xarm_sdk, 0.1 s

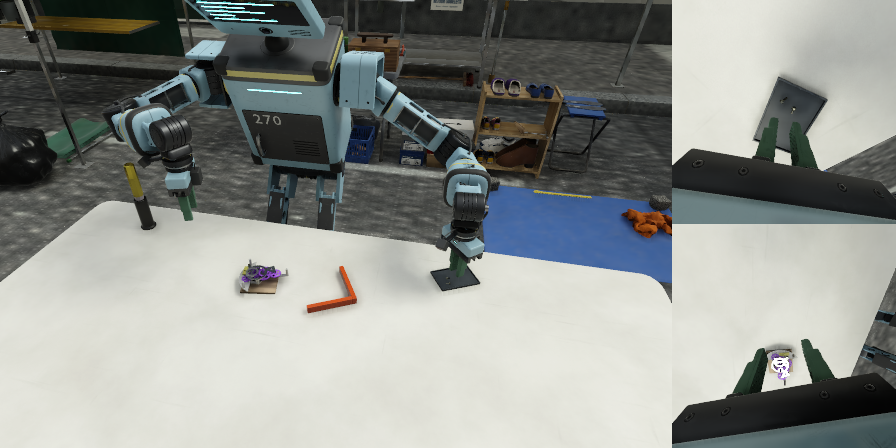R 540 -106 223, 0 0 -100, -95 -32 0, 48. L 412 583 42, -2 3 -100, -78 -62 0, 18. Base. Camera 1319 462 818, -79 -19 -59, -23 97 -1
right.set_servo_cartesian([540.3, -105.8, 222.7, -179.8, 0.0, -71.2])
right.set_gripper_position(371)
left.set_servo_cartesian([412.4, 583.5, 42.0, 179.8, 2.0, -51.7])
left.set_gripper_position(139)
base.move(0.0, 0.0, 0.0)

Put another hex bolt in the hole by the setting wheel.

right.set_servo_cartesian([540.3, -105.9, 222.7, -179.8, 0.0, -71.2])
left.set_servo_cartesian([414.9, 572.5, 49.1, 179.8, 2.0, -57.9])
base.move(-0.1, -0.2, 0.0)
